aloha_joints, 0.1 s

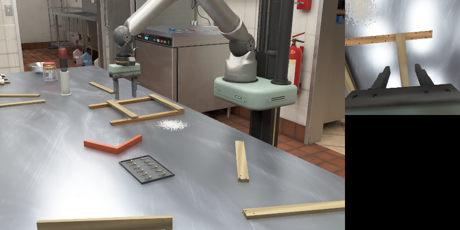R joints -6 41 -6 88 5 52 89, 621 24 86, 0 0 -100, 100 0 0, 60. Torso joints 451. Base. Camera 1177 1358 455, -47 -83 -30, -87 50 0
[-0.108, 0.712, -0.098, 1.533, 0.082, 0.900, 1.555, 0.54, 0.451, 0.000, 0.000, 0.000]

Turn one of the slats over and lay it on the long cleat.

[-0.098, 0.688, -0.118, 1.553, 0.056, 0.903, 1.535, 0.43, 0.451, 0.000, 0.000, 0.000]
